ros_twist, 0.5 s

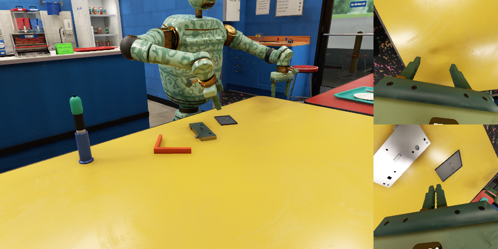R 499 -264 105, -2 49 -87, -63 68 39, 6. L 479 253 59, -1 1 -100, -42 -91 0, 74. Base. Camera 1205 -1037 411, -72 61 -35, 65 76 -3

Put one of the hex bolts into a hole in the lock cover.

right_twist: {linear: {x: 0.049, y: -0.064, z: -0.016}, angular: {x: -0.16, y: -0.45, z: 1.38}}
right_gripper: {position: 0.004}
left_twist: {linear: {x: 0.000, y: 0.000, z: 0.000}, angular: {x: 0.00, y: 0.00, z: 0.00}}
left_gripper: {position: 0.074}
cmd_vel: {linear: {x: 0.000, y: 0.000}, angular: {z: 0.000}}
